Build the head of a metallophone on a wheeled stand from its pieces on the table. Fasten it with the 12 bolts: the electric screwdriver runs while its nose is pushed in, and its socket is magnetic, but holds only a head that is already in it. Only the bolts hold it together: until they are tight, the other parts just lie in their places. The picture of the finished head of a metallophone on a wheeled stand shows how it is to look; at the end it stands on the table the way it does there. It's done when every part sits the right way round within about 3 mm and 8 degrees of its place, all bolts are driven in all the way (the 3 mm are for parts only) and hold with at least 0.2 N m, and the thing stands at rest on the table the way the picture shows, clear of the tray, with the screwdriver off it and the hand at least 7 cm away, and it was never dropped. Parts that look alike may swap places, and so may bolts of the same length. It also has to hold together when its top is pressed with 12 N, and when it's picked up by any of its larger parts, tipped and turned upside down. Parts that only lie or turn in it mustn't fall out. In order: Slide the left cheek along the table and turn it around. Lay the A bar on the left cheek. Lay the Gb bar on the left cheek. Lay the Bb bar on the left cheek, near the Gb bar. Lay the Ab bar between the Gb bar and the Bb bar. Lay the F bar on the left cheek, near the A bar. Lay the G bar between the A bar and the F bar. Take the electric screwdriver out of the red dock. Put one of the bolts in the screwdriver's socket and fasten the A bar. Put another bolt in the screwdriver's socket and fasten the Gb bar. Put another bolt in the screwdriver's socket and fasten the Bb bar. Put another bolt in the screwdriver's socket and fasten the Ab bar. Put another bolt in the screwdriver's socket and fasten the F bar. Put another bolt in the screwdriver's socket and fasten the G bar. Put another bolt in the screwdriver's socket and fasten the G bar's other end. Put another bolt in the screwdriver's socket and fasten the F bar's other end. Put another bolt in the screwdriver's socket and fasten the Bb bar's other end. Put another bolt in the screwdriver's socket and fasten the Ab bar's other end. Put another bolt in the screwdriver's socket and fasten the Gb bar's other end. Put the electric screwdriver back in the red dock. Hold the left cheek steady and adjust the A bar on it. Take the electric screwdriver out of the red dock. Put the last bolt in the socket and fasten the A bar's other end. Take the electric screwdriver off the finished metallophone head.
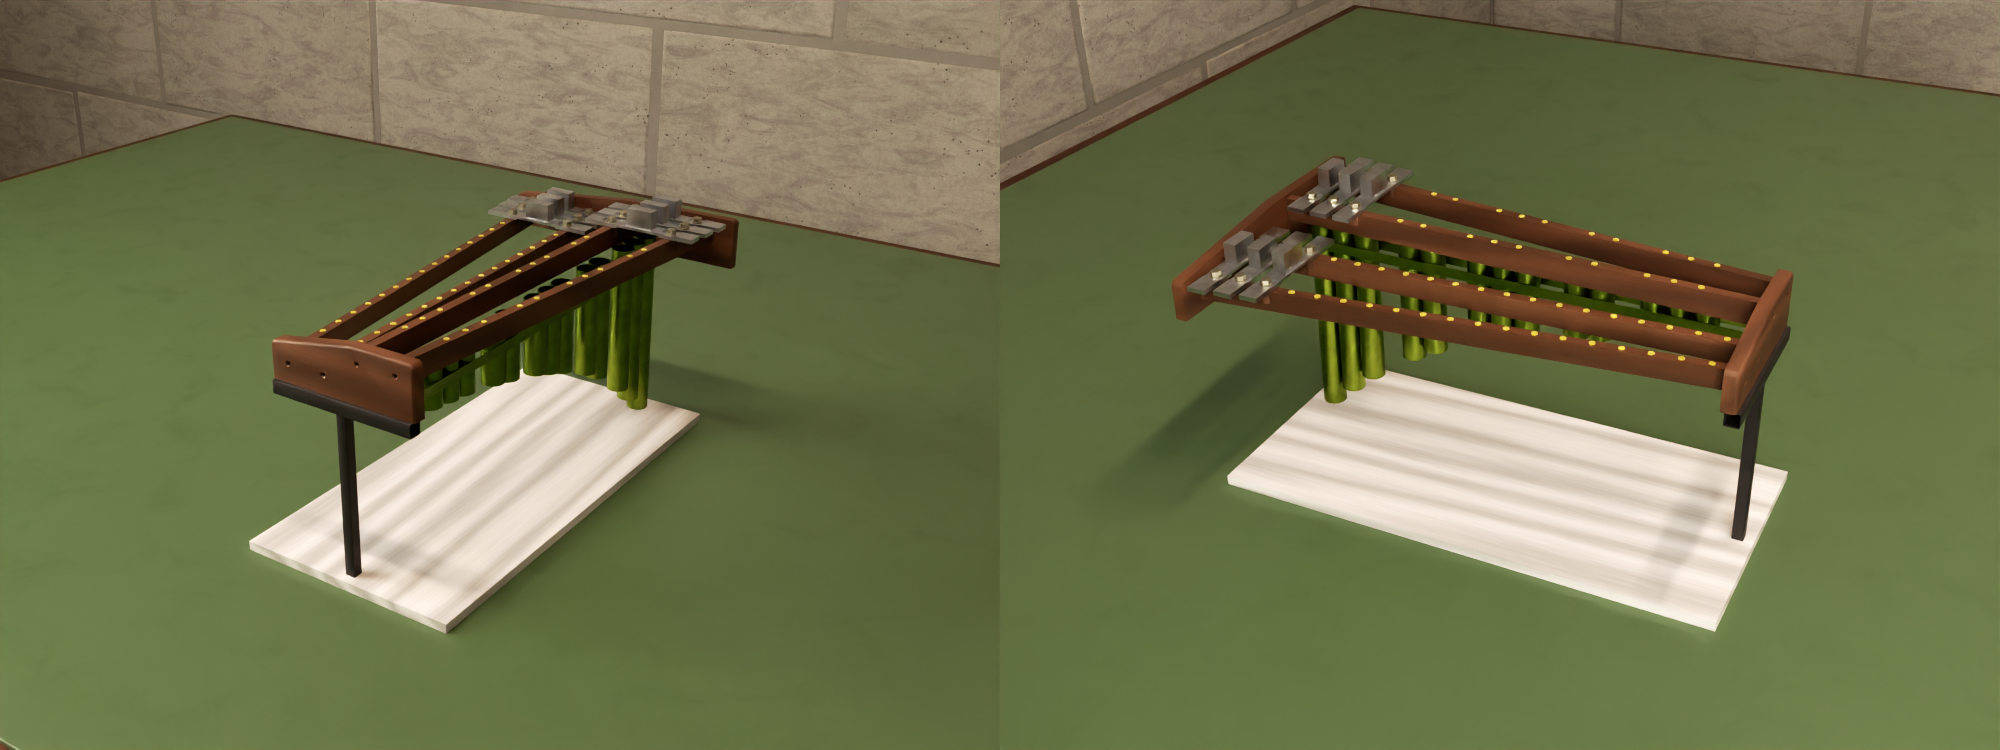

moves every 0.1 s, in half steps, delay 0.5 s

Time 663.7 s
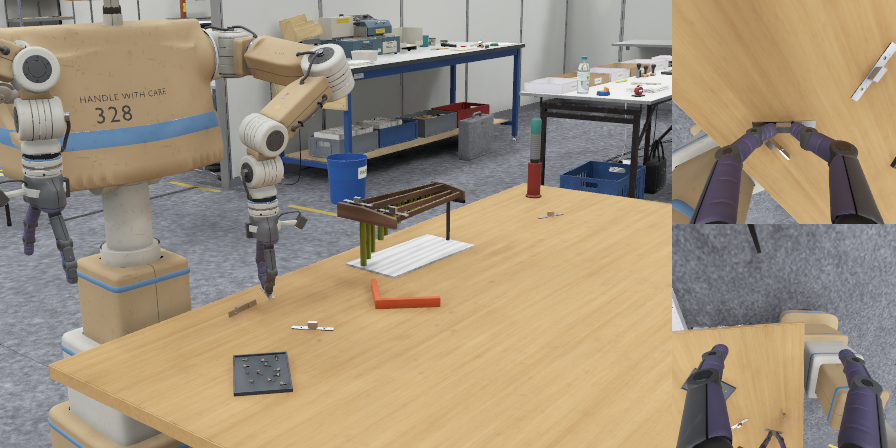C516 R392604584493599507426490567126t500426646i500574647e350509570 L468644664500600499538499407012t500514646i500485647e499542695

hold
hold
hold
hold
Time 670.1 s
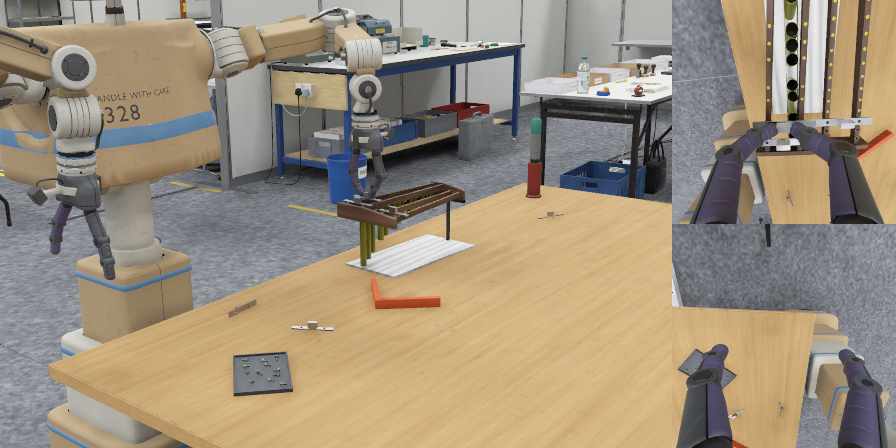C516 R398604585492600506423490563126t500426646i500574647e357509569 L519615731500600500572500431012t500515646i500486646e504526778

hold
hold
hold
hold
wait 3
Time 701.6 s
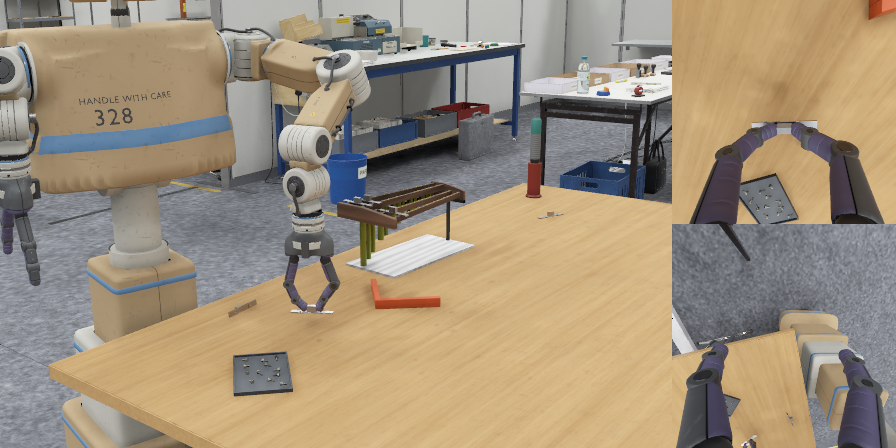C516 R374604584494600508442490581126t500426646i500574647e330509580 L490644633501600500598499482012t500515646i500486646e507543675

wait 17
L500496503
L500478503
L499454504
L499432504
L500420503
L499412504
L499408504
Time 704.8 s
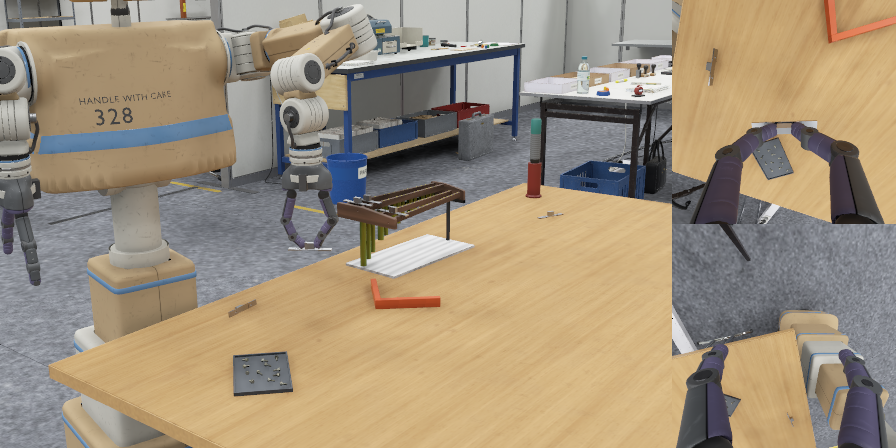C516 R373605584494599508442490581126t500426646i500574647e330510580 L489611634501600500598499482012t500515646i500486646e509520680

hold
hold
B500502502
B497510510
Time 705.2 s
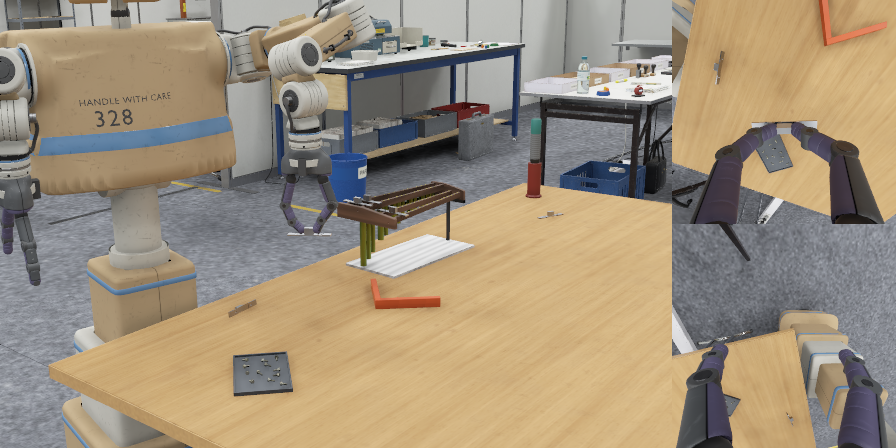C516 R374604584494600508442490581126t500426646i500574647e330509580 L490607633501600500598499482012t500515646i500486646e509518680

B493522522
B488535535
B484545545
B482551552
B482552553
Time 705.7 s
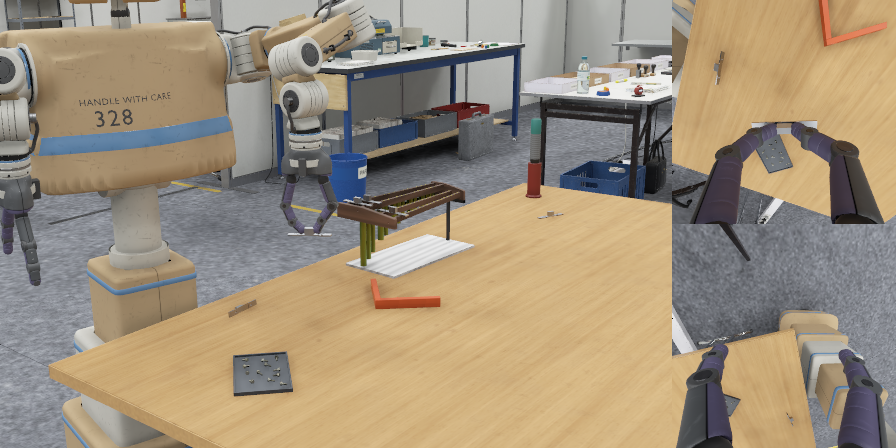C516 R374605584494600508442490581126t500426646i500574647e332509580 L490607634501600500598499482012t500515646i500486646e510518683

B484548549
B487539539
B491528528
B496514514
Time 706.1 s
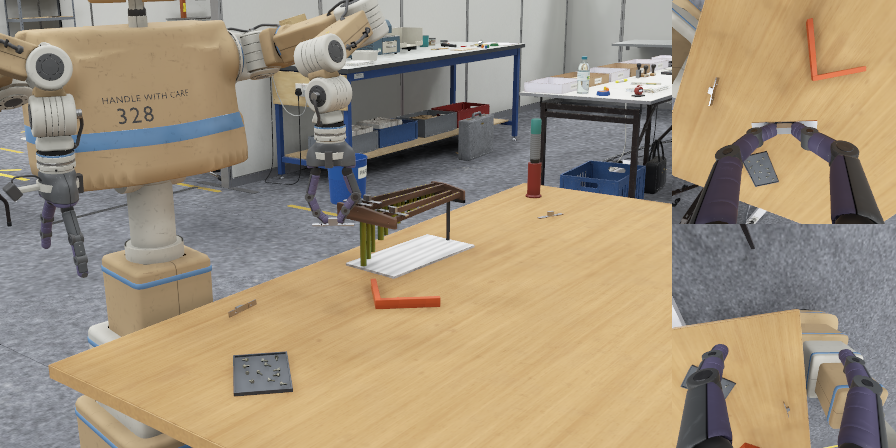C516 R400604599493600507432490572126t500426646i500574647e357509589 L508607664501600500600499495012t500515646i500486646e521518713

hold
hold
hold
hold
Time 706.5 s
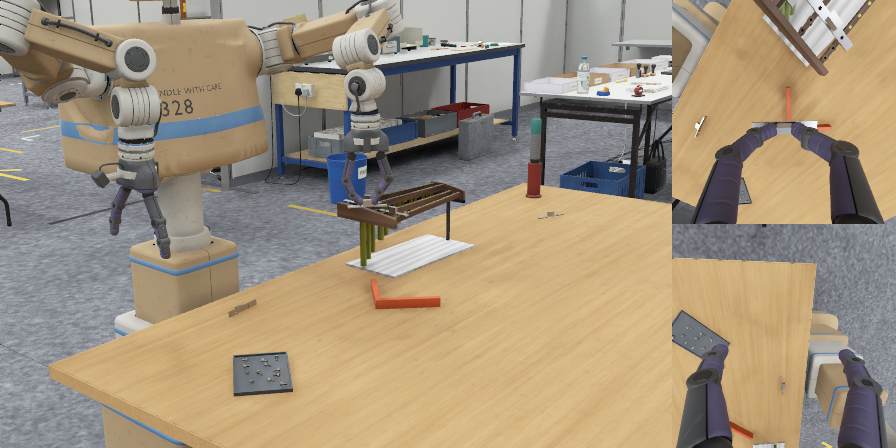C516 R421604615492600506424490564126t500426646i500574647e379509599 L521607692500600500600500507012t500515646i500486646e528518741

hold
hold
hold
hold
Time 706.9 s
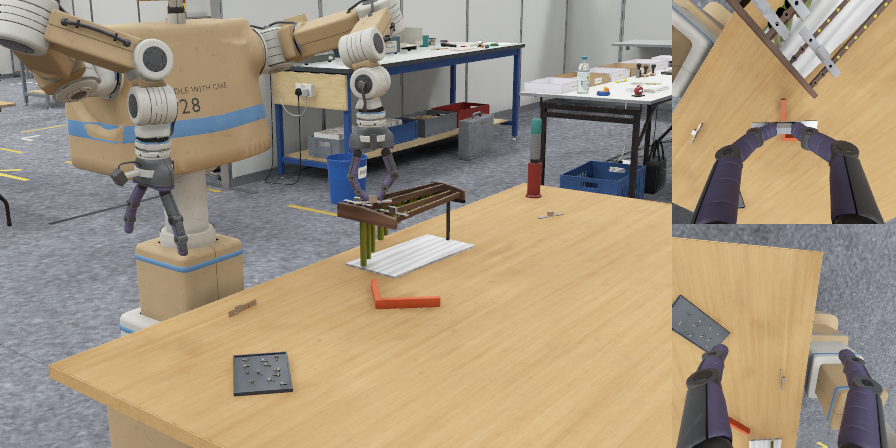C516 R422605615492599507423490564126t500426646i500574647e380509600 L521607692501600500600499507012t500515645i500486646e528518743

hold
hold
hold
hold
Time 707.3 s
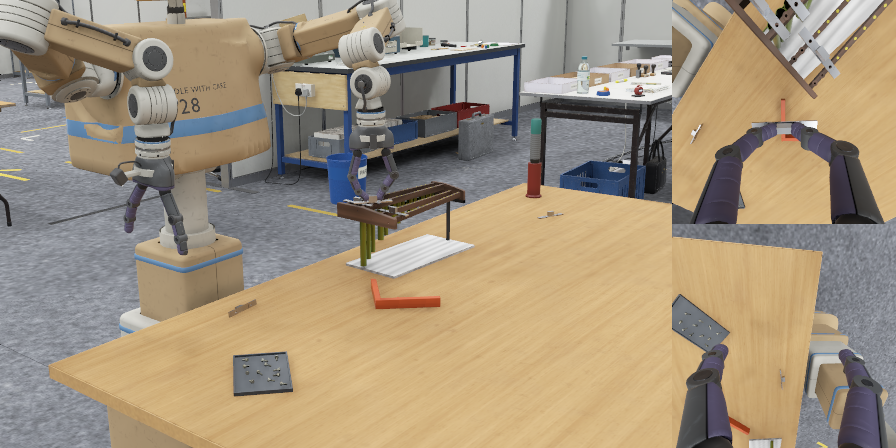C516 R422604615492600506423490564126t500426646i500574647e380509600 L521607693501600500600499507012t500515645i500486646e528518743

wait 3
L499496512500506500500
L496494532500520500500e504480521
L492492557500536500500
L490492575500548500500
L490496588500554500500
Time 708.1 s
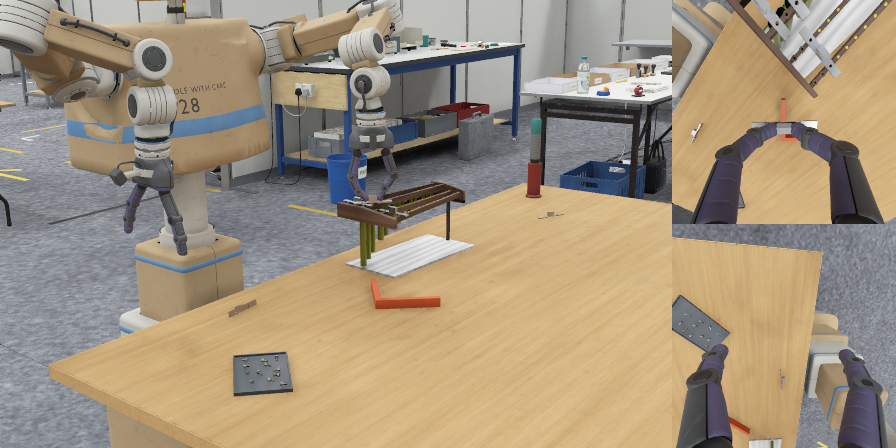C516 R422604615492600506423490564126t500426646i500574647e380509600 L521607693501600500600499507012t500515645i500486646e528518743

L492498595500558500500e517488576
L491498597502558501500
L487502591502556501500
L487510579502550501500
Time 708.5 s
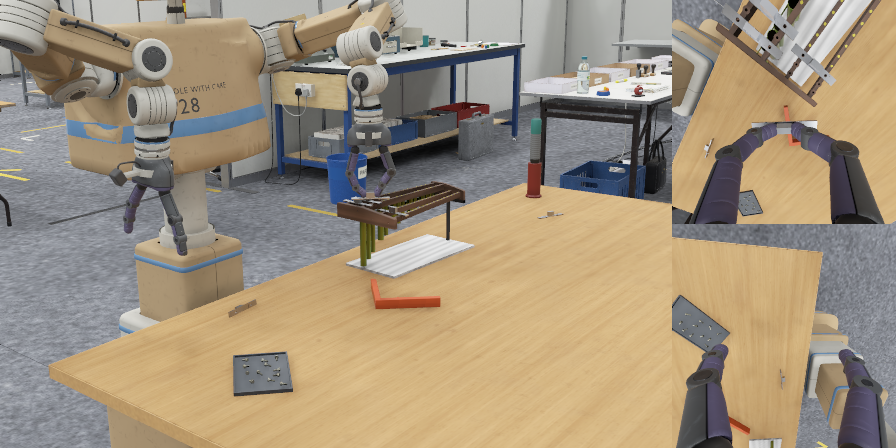C516 R422604615493600506423490564126t500426646i500574647e380509600 L520606702501600500599499484012t500515645i500486646e530514751

L490524548502536501500i500514494
L494528524502524501500
L498516509
hold
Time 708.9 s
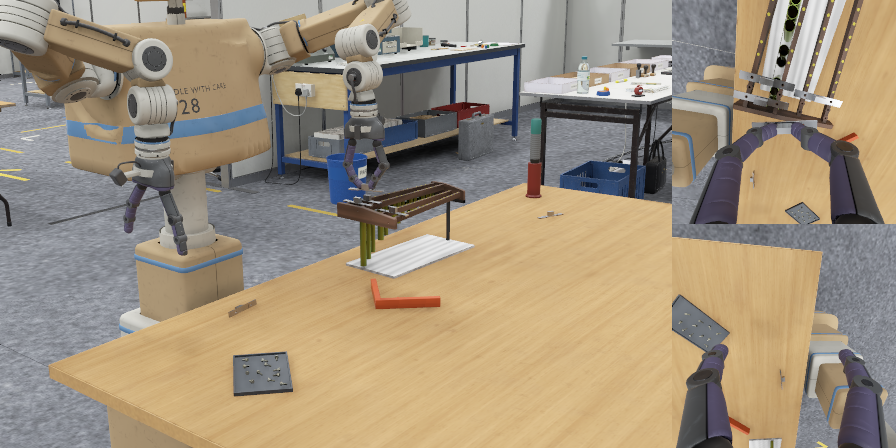C516 R422604615492600506423490564126t500426646i500574647e380510600 L518606722501600499583498445012t500515645i500486646e534512768

hold
hold
hold
hold
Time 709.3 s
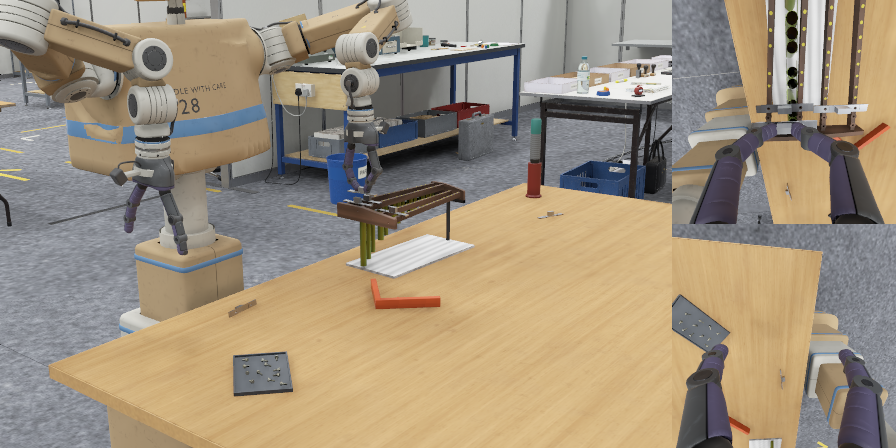C516 R422604615492600506423490564126t500426646i500574647e380510600 L516611728500600500572500430012t500515645i500486646e535516772

hold
hold
hold
hold
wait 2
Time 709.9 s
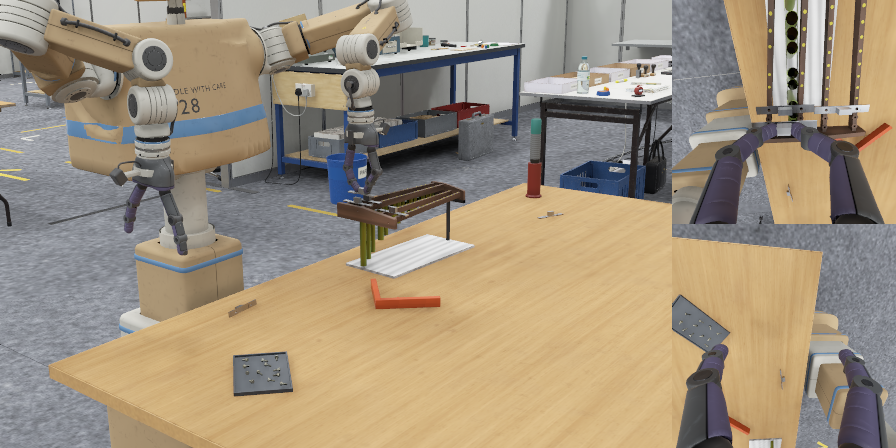C516 R422604615492600506423490564126t500426646i500574647e380510600 L516611728500600500572500430012t500515645i500486646e535516772

hold
hold
L499506502
L499518502500498500500
L499522502
L499516502
L499508502498500499500
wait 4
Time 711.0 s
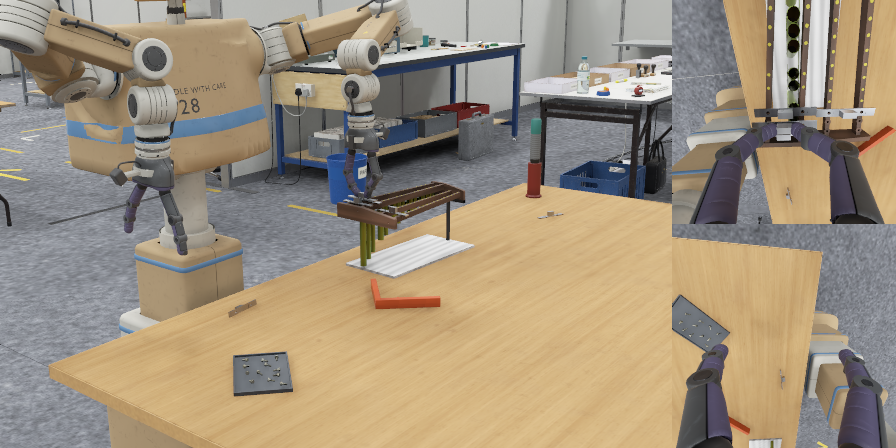C516 R422604615492600506423490564126t500426646i500574647e380510600 L516615728500600500572500431012t500515645i500486646e536519771

hold
hold
hold
hold
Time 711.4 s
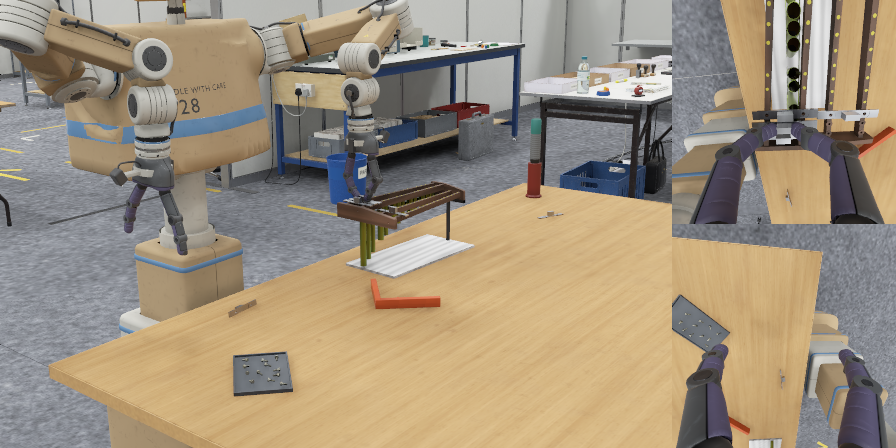C516 R422604615492600506423490564126t500426646i500574647e380510600 L516615728501600499572499431014t500516646i500485647e536519771

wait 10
Lt500495498i500508497
Lt500499500i500501500
Lt500502500i500498500
Lt500504500i500496500
hold
hold
Li500498500
hold
hold
hold
L499488502t500502500i500498500
L497468500
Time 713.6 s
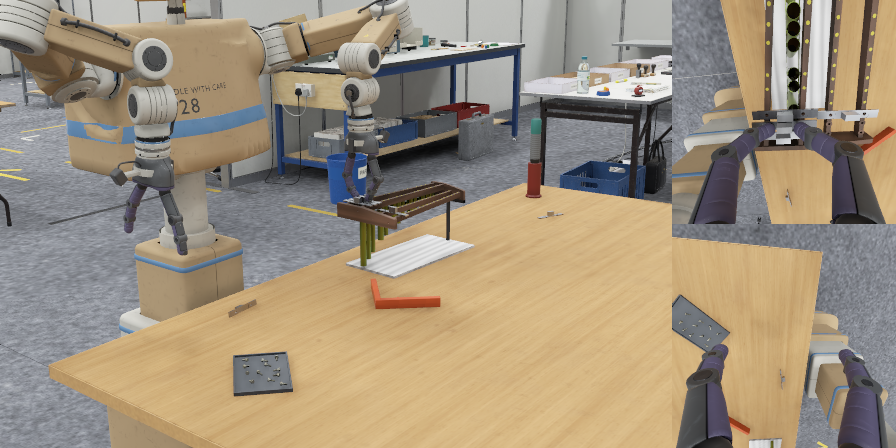C516 R422604615492600506423490564126t500426646i500574647e380510600 L516615728501600499572499431022t500520646i500481647e536519771

L497454500
L499454502
L499464502
hold
L499494502
hold
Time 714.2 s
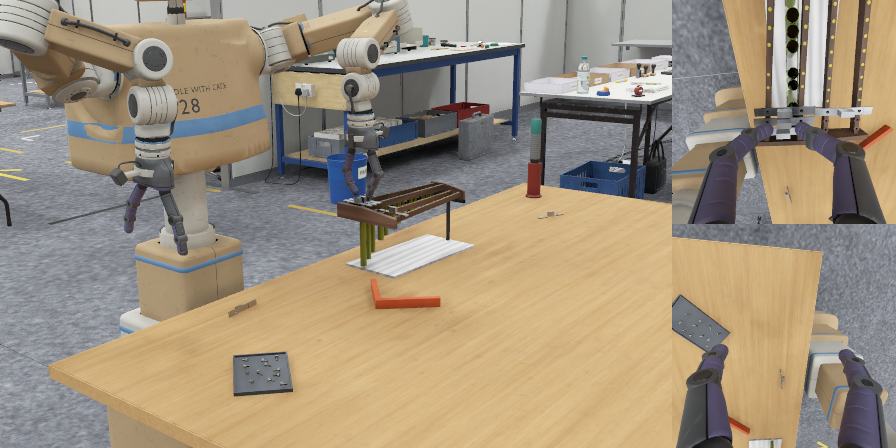C516 R422604615492600506423490564126t500426646i500574647e380510600 L516610728501600499572499431025t500521646i500479647e535516772

hold
hold
hold
hold
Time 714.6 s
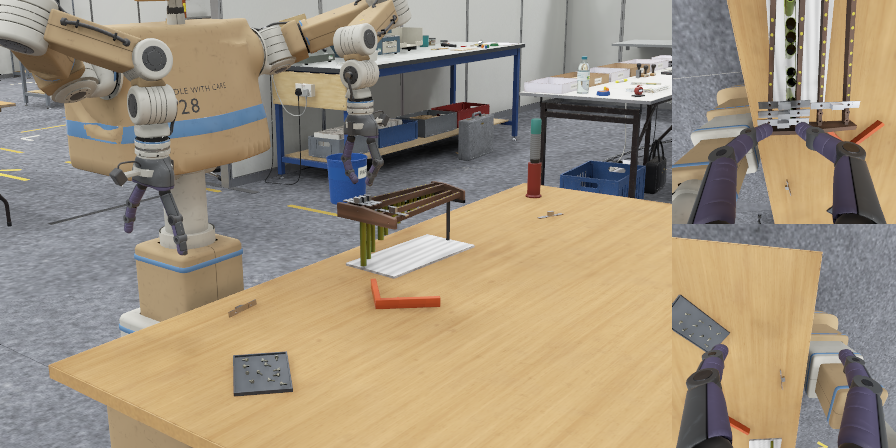C516 R422604615492600506423490564126t500426646i500574647e380510600 L516606728501600499572499431026t500522646i500479647e534513774

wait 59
B500497500
B500488500
B500475500
B500461501
B500450501
B500443500
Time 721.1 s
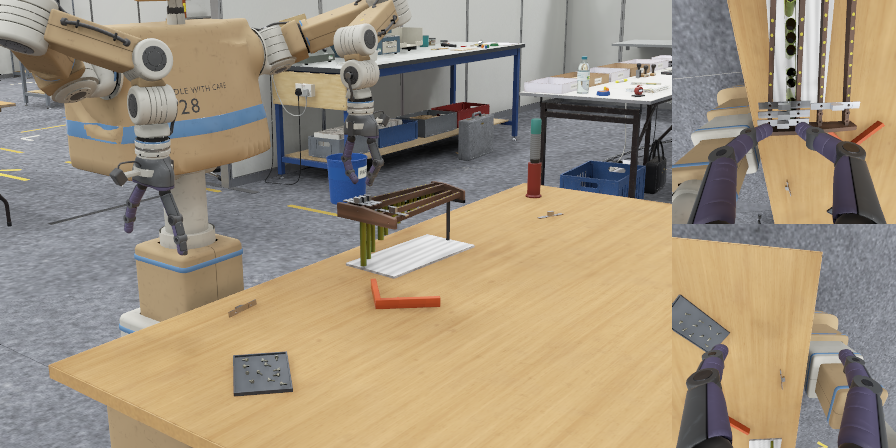C516 R422604615492600506423490564126t500426646i500574647e380510599 L516606728501600499572499431026t500522646i500479647e534513773

B500438500
B500437501
B500441501
B500449500
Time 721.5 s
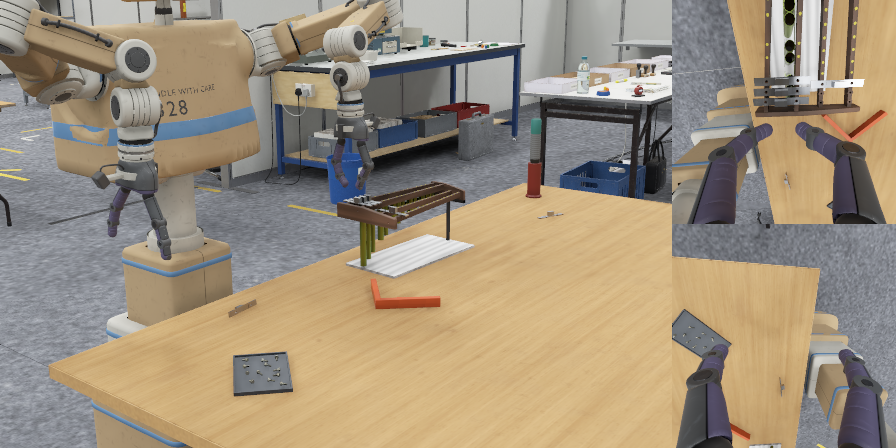C516 R410604601492600506423490564126t500426646i500574647e370510588 L505606714501600499572499431026t500522646i500479647e524513762

B500461500
B500473500
B500486500
hold
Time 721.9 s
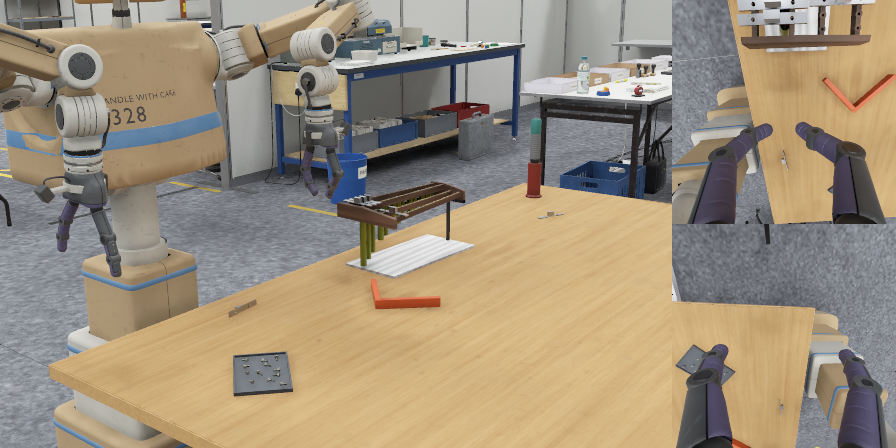C516 R396604584493600506423490563126t500426646i500574647e354510568 L490606697501600500573499431026t500522646i500479647e508513743

hold
hold
hold
hold
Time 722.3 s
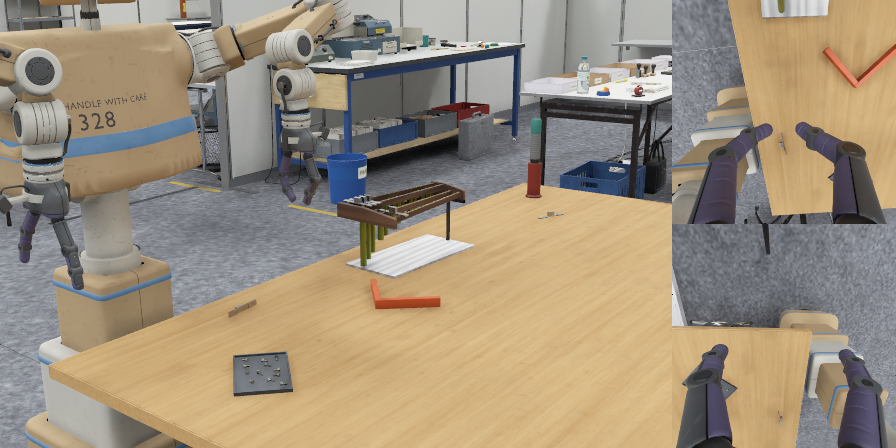C516 R388604574493600506423490563126t500426646i500574647e347509559 L482606688501600500573499431026t500522646i500479647e500513734

hold
hold
hold
hold
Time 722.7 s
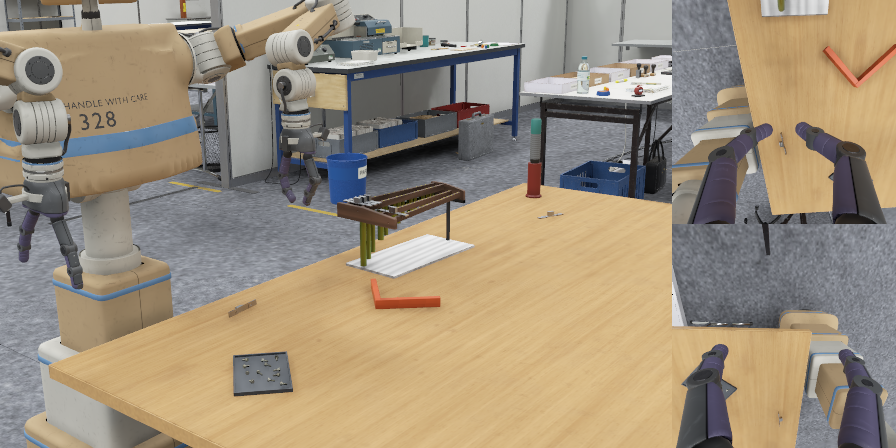C516 R388604575492600506423490563126t500426646i500574647e346510559 L482606688501600499573499431026t500522646i500479647e500513733

hold
hold
hold
hold
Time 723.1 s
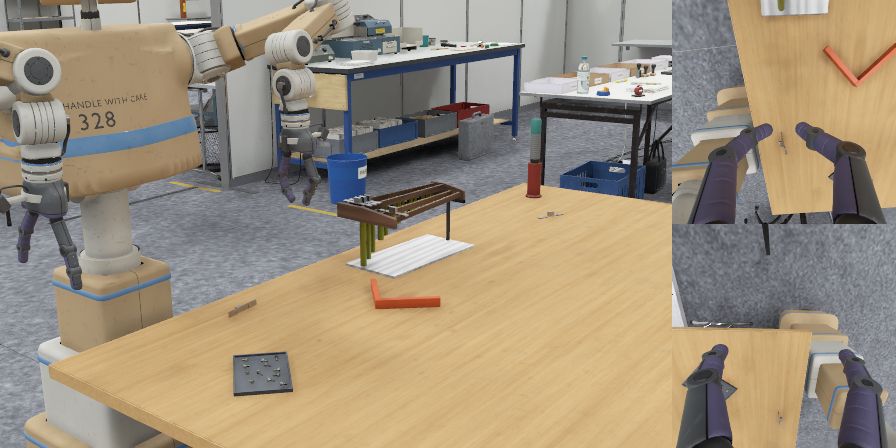C516 R388604575492600506423490563126t500426646i500574647e346510559 L482606688501600499573499431026t500522646i500479647e500513734

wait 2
L497496500500502500500t500506500i500494500
L489490494500508500500t500510500i500490500
L480488487500516500500
L467510474500534500500
L457540464500552500500
L449560455500566500500
L445568450500572500500
L442572447497576500500e482548400
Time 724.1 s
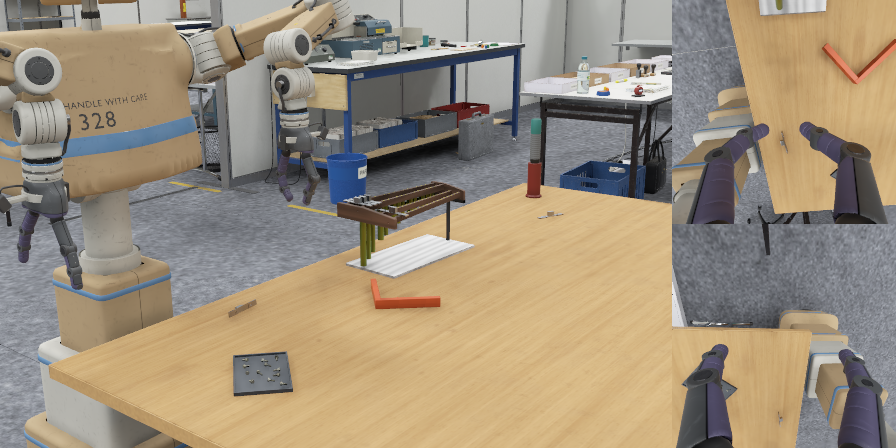C516 R388604575492600506423490563126t500426646i500574647e347510559 L480605686501600499567499425043t500531646i500470647e499512731

L442570447497576500500
L439570448497578500500
L441570452497576500500
L449564455497570500500
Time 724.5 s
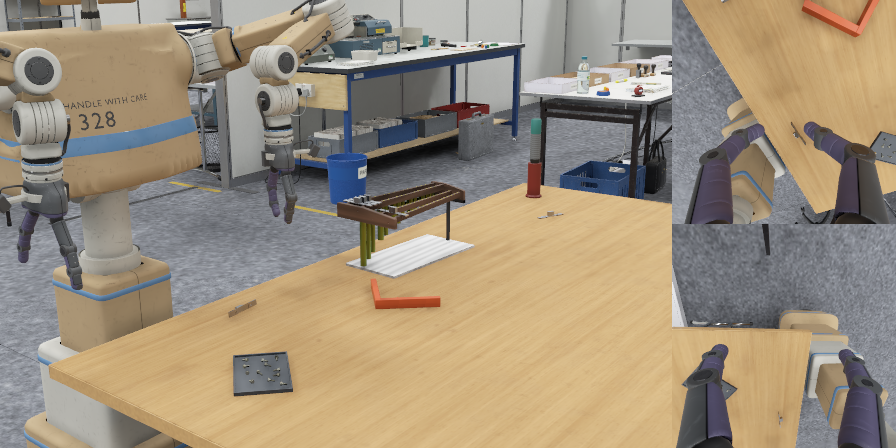C516 R388604575492600506423490563126t500426646i500574647e347510559 L469618676500600500524500403046t500531646i500469647e499519713

L457558461498560499500
L471552472498544499500
L484542485497526500500
L492524497
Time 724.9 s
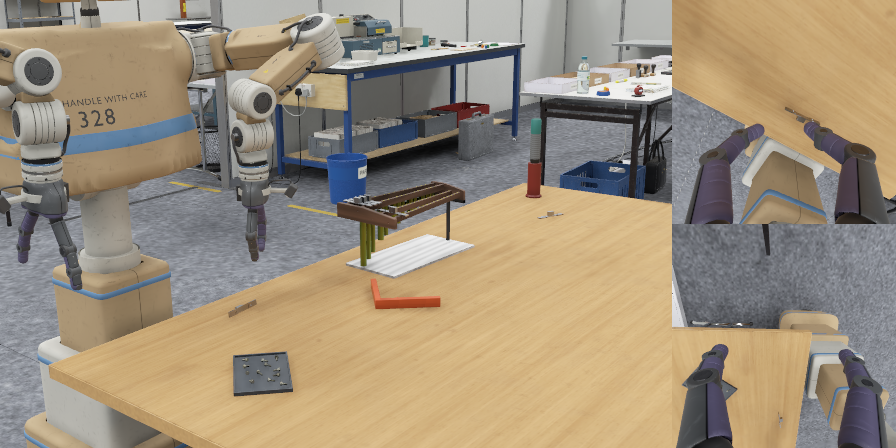C516 R388604574492600506423490563126t500426646i500574647e347509559 L457633665500600500469500405046t500531646i500469647e492530694

hold
hold
L500498503
hold
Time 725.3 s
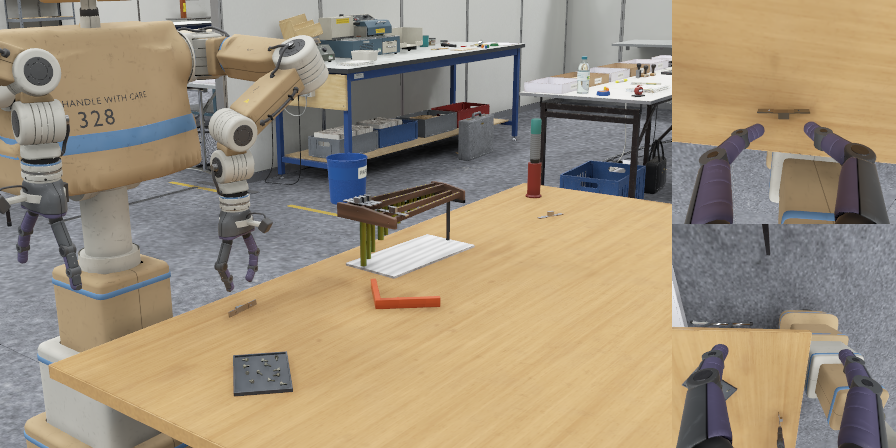C516 R388604574492600506423490563126t500426646i500574647e347509559 L451644659500600500444500417046t500531646i500469647e485539685

hold
hold
hold
hold
hold
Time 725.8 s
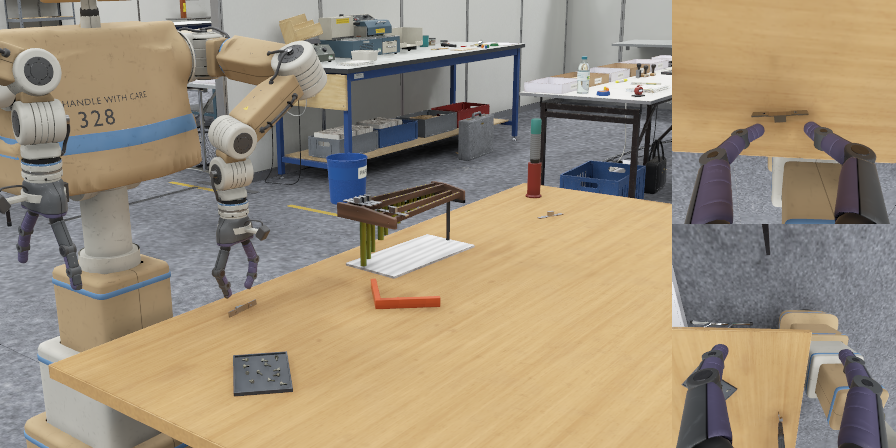C516 R388604575492600506423490563126t500426646i500574647e347509559 L451644659500600499444499417046t500531646i500469647e485540685

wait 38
L499510504
L500526510
L497532513
L497528513
L499520507
L503512502
L507502498
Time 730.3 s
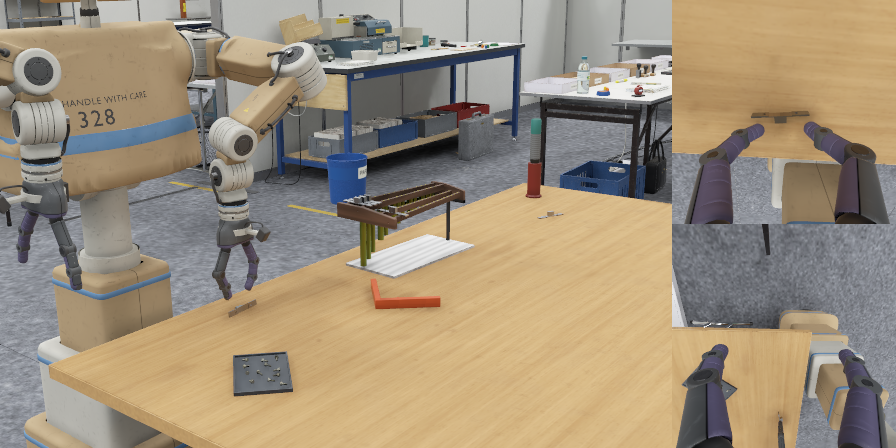C516 R388604574492600506423490563126t500426646i500574647e347509559 L451647660500600499444499417046t500531646i500469647e485542685

L508498499
L507496498
L508496496
L508496496
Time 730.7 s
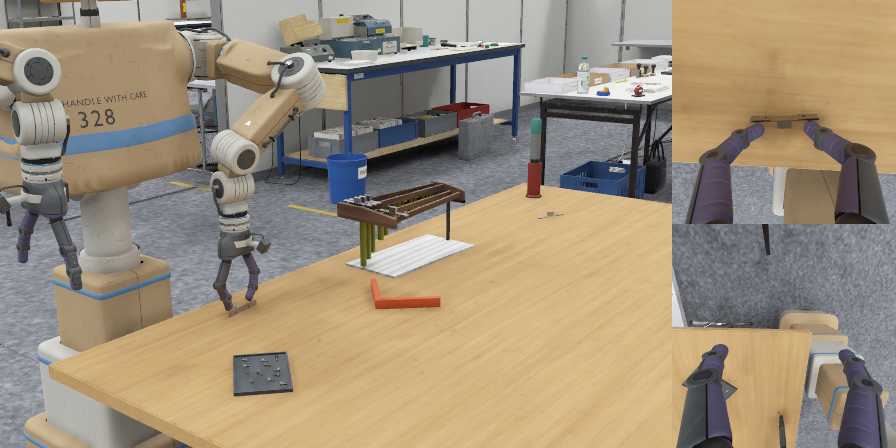C516 R388604575492600506423490563126t500426646i500574647e347509559 L451652661500600499444499417046t500531646i500469647e484546685

L508498496
L508502496
L507504498e502510504
L504504498
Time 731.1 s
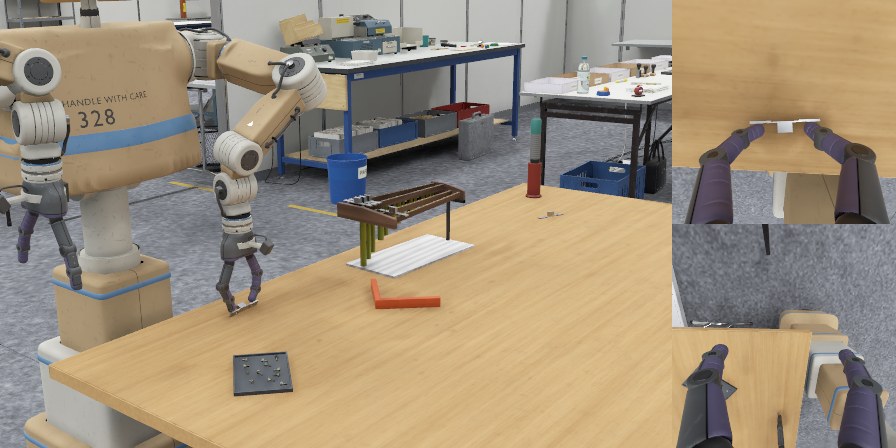C516 R388604575492600506423490563126t500426646i500574647e347509559 L453652660500600499444499417046t500531646i500469647e485546686

L504502498e502516507
L502488501
L501472506
L499464504
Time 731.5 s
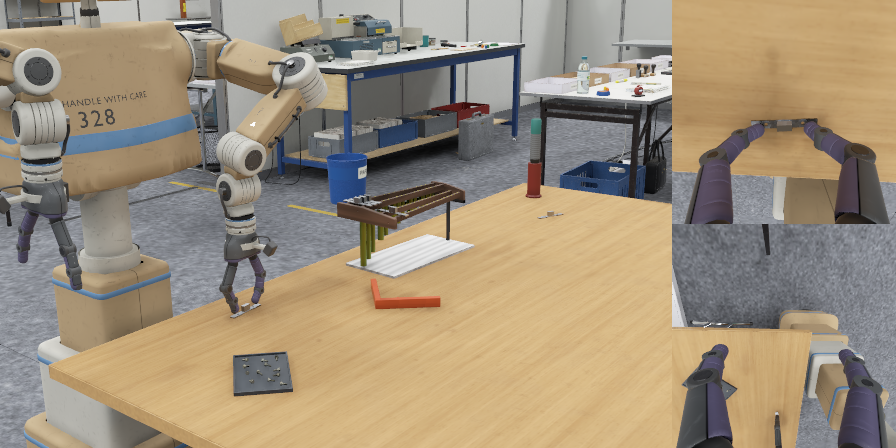C516 R388604574492600506423490563126t500426646i500574647e347509559 L454653659500600499444499417046t500531646i500469647e485547686

L496466505
L496476505
L498490503
hold
